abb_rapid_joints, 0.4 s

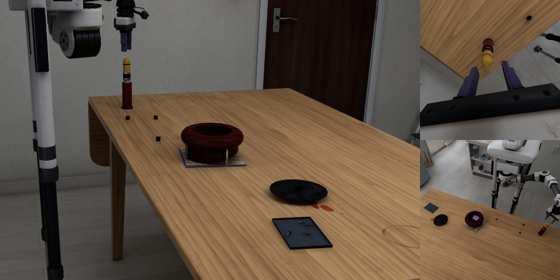R joints -111 103 84 91 76 95 48, 476 485 1009, 0 0 -100, -49 -87 -1, 46. Torso joints 626. Base. Camera 24 -1824 1347, 32 90 -29, 95 -32 3
MoveAbsJ [-111.2,103.5,84.5,91.5,76.2,94.9,48.0], vmax, fine, tool0;
g_MoveTo 46.0;
Set_torso [625.7];
Set_base [0.0,0.0,0.0];

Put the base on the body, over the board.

MoveAbsJ [-111.2,103.5,84.4,91.6,76.2,94.9,48.0], vmax, fine, tool0;
Set_base [0.0,-33.4,0.0];
